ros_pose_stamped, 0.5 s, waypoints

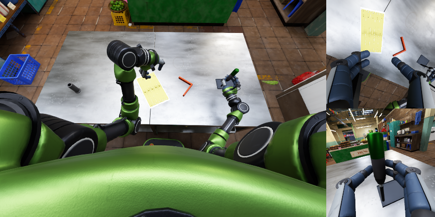R 595 -433 922, 97 -24 -4, -24 -97 -8, 23, tips 0 -24 145, 12 16 146, -12 17 146. L 475 74 1097, 30 -7 -95, 47 -85 21, 49, tips 0 34 146, 12 -32 146, -12 -33 147. Base. Camera 89 2 1577, 36 2 -93, 6 -100 0
right_pose: {position: {x: 0.5954, y: -0.4329, z: 0.9216}, orientation: {x: 0.712, y: -0.114, z: 0.691, w: 0.055}}
right_gripper: {position: 0.0231}
right_thumb: {thumb_x: 0.0000, thumb_y: -0.0237, thumb_z: 0.1448}
right_index: {index_x: 0.0115, index_y: 0.0164, index_z: 0.1462}
right_middle: {middle_x: -0.0115, middle_y: 0.0166, middle_z: 0.1460}
left_pose: {position: {x: 0.4752, y: 0.0739, z: 1.0969}, orientation: {x: 0.953, y: 0.259, z: 0.138, w: 0.075}}
left_gripper: {position: 0.0491}
left_thumb: {thumb_x: 0.0000, thumb_y: 0.0339, thumb_z: 0.1456}
left_index: {index_x: 0.0115, index_y: -0.0321, index_z: 0.1461}
left_middle: {middle_x: -0.0115, middle_y: -0.0327, middle_z: 0.1467}
base: {forward: 0.0000, left: 0.0000, turn_left: 0.000}

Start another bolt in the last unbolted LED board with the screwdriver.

right_pose: {position: {x: 0.6252, y: -0.5278, z: 0.9093}, orientation: {x: 0.685, y: -0.174, z: 0.688, w: 0.166}}
right_gripper: {position: 0.0081}
right_thumb: {thumb_x: 0.0000, thumb_y: -0.0043, thumb_z: 0.1384}
right_index: {index_x: 0.0115, index_y: -0.0022, index_z: 0.1385}
right_middle: {middle_x: -0.0115, middle_y: -0.0003, middle_z: 0.1391}
left_pose: {position: {x: 0.4750, y: 0.0739, z: 1.0970}, orientation: {x: 0.953, y: 0.259, z: 0.138, w: 0.075}}
left_gripper: {position: 0.0489}
left_thumb: {thumb_x: 0.0000, thumb_y: 0.0332, thumb_z: 0.1450}
left_index: {index_x: 0.0115, index_y: -0.0325, index_z: 0.1459}
left_middle: {middle_x: -0.0115, middle_y: -0.0326, middle_z: 0.1468}
